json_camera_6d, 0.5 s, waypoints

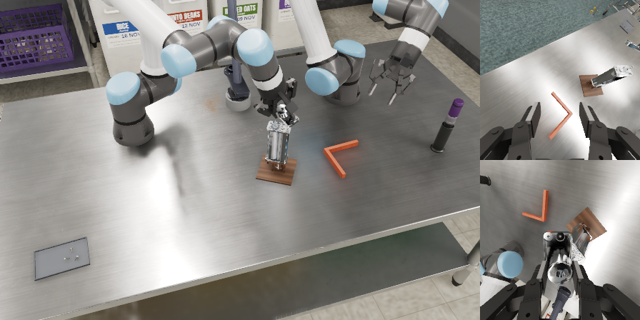R 117 -148 1178, 30 40 87, -79 62 -1, 34. L 420 -195 1221, -44 87 22, -88 -47 9, 54. Camera 1043, -1 -70 -72
{"right": {"position": [0.117, -0.148, 1.178], "rotation": [0.538, 0.679, -0.500, -0.786, 0.618, -0.007], "gripper": 0.034}, "left": {"position": [0.420, -0.195, 1.221], "rotation": [-0.179, 0.159, -0.971, -0.880, -0.467, 0.086], "gripper": 0.054}}

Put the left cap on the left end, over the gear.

{"right": {"position": [0.112, -0.159, 1.210], "rotation": [0.874, 0.323, -0.363, -0.475, 0.726, -0.497], "gripper": 0.000}, "left": {"position": [0.530, -0.203, 1.256], "rotation": [-0.038, 0.472, -0.881, -0.962, -0.256, -0.095], "gripper": 0.054}}
